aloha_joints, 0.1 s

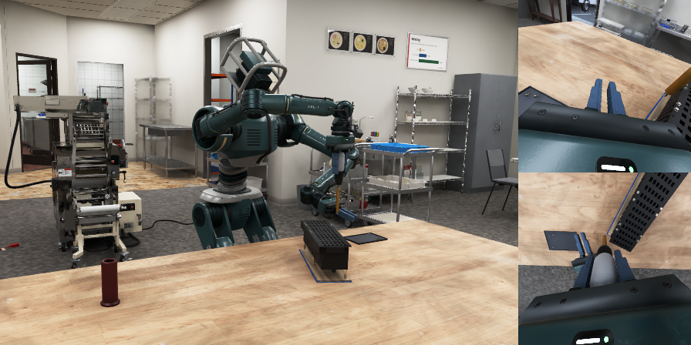R joints 109 11 -105 70 112 -86 56, 525 -32 291, 0 -1 -100, 0 -100 1, 35. L joints 69 18 -113 100 -11 -88 -65, 535 51 111, 96 6 -27, 6 -100 1, 11. Torso joints 399. Base. Camera 1454 -1353 502, -70 70 -14, 71 71 2
[1.196, 0.322, -1.978, 1.744, -0.196, -1.544, -1.133, 0.10, 1.911, 0.192, -1.839, 1.226, 1.948, -1.504, 0.976, 0.31, 0.399, 0.000, 0.000, 0.000]

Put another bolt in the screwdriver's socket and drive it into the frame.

[1.218, 0.364, -1.837, 1.768, 0.141, -1.501, -1.249, 0.10, 1.906, 0.284, -1.846, 1.335, 1.924, -1.486, 0.990, 0.00, 0.400, 0.000, 0.000, 0.000]
